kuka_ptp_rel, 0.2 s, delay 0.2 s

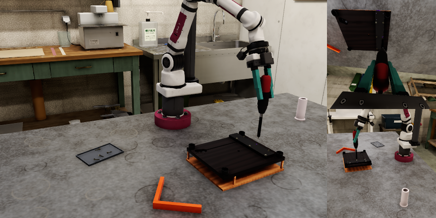R joints -21 16 101 -24 50 13, 442 133 244, 38 0 -93, -2 100 0, 34. Camera 1182 -538 537, -87 36 -34, 38 92 0

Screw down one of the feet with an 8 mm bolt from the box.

PTP_REL {A1 0.38, A2 5.82, A3 -8.23, A4 -0.08, A5 2.38, A6 -1.72}
GRIP(0.0)
